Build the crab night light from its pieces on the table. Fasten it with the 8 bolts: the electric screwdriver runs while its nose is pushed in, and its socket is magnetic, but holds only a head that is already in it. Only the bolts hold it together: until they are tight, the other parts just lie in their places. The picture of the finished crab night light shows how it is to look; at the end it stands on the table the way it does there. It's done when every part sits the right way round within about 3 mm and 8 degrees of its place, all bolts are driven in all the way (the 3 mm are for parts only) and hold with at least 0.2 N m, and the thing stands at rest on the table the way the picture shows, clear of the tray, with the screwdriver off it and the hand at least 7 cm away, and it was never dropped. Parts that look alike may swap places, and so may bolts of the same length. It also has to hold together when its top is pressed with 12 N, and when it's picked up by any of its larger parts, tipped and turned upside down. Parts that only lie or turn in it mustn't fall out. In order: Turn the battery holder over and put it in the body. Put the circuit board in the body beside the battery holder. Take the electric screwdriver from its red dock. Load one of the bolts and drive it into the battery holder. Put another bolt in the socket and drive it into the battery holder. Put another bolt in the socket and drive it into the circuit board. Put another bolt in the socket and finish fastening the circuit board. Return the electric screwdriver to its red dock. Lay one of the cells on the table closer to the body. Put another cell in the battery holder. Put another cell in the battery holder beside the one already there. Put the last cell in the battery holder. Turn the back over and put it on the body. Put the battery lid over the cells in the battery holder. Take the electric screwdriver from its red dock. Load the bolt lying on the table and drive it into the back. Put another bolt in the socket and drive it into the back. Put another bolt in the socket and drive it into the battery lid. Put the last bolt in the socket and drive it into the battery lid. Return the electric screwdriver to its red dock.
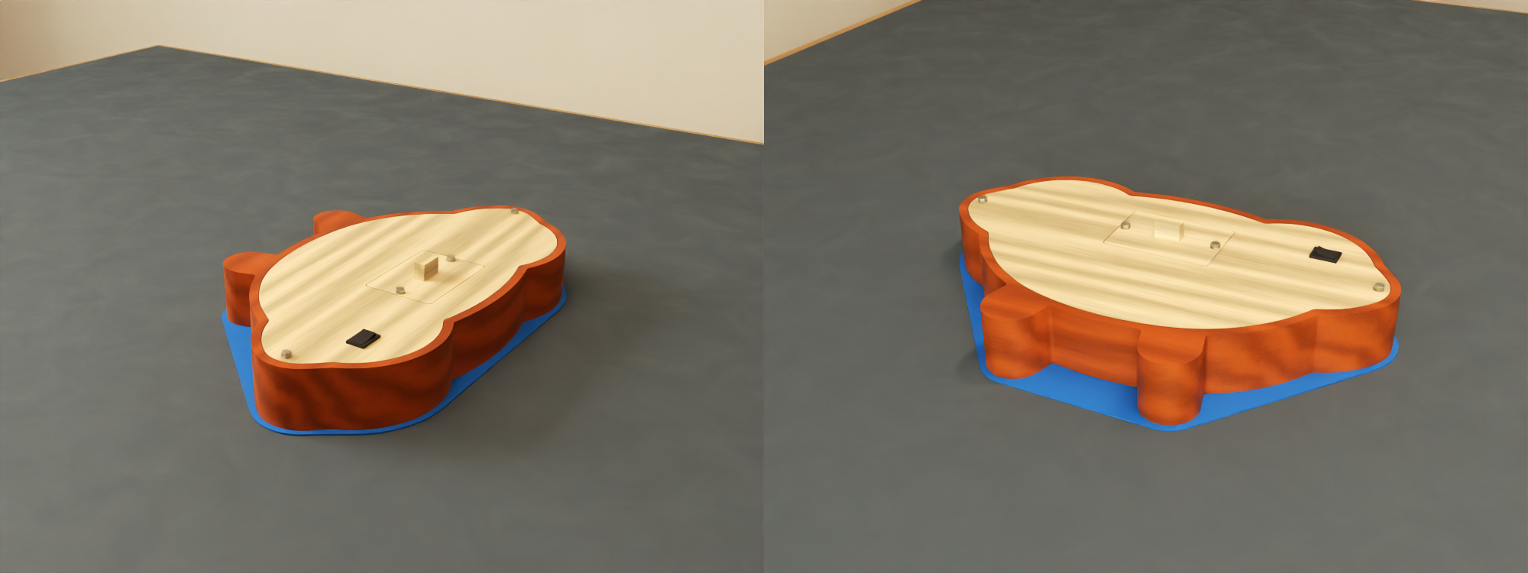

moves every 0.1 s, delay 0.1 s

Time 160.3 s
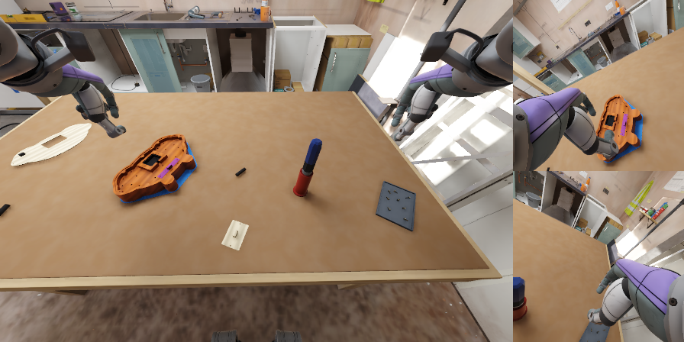C550 R575554325500600500534500594020t515522624i515572625m506544574r490540566e620537258 L429554324499600500535500406018t542471611i518422607m506454583r489459571e382529255 E500550

Lt514443469i503498498r498467529
Lt498463479i503499499m500483509r498473516
Lt494481488m500488503r500486505
Lt494493497r500494501
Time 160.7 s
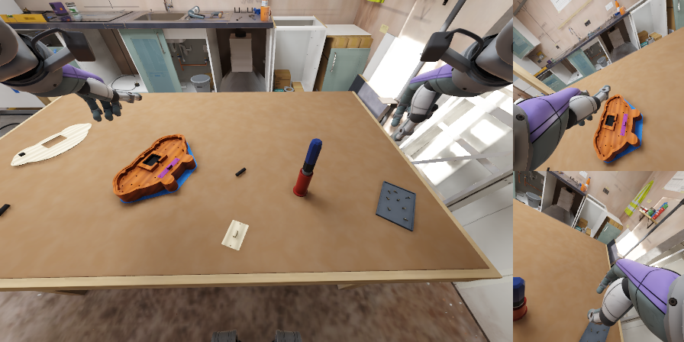C550 R575554325500600500534500594020t515522624i515572625m506544574r490540566e620537258 L429554324499600500535500406000t570411583i522420605m505424609r487428605e382529255 E500550

Lm500495501
hold
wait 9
L504499500501502501500
L510499499502505503500
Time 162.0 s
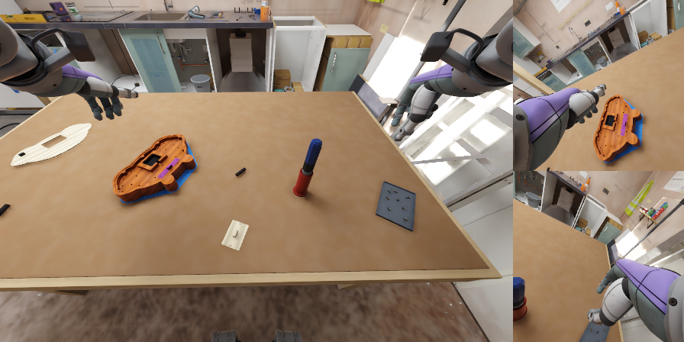C550 R575554325500600500534500594020t515522624i515572625m506544574r490540566e620537258 L429554324499600500535500406000t564404580i523419605m505416611r487422606e382529255 E500550

L518497498504508506500
L524496497505510508500
L527495497506512510500
L528495496506513510500
